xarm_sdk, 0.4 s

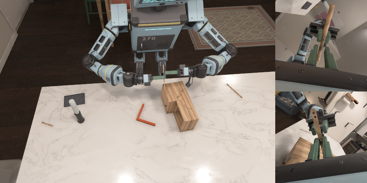R 460 -6 263, 0 100 0, 64 0 77, 10. L 441 20 281, -5 -100 -4, 64 -7 76, 18. Base. Camera 1225 -214 1166, -60 4 -80, 8 100 -1
right.set_servo_cartesian([459.8, -6.3, 263.5, 89.7, -39.8, -179.9])
right.set_gripper_position(73)
left.set_servo_cartesian([440.8, 20.4, 281.2, 93.2, 40.0, -0.8])
left.set_gripper_position(142)
base.move(0.0, 0.0, 0.0)

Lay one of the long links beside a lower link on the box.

right.set_servo_cartesian([459.9, -6.4, 263.6, 89.7, -39.8, -179.9])
right.set_gripper_position(52)
left.set_servo_cartesian([440.6, 14.7, 279.9, 93.3, 40.0, -0.7])
